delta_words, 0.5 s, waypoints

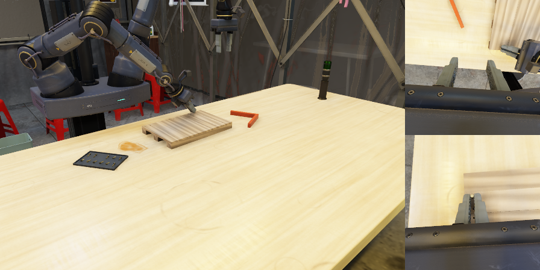R -47 429 1280, 48 77 42, 66 0 -75, 6. L 90 176 1332, 0 100 0, -77 0 -63, 48. Base. Camera 477, 0 40 92, 100 0 0

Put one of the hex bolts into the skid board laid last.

R down 2 away 1 close 6 L left 1 tipaway 0 B500499500
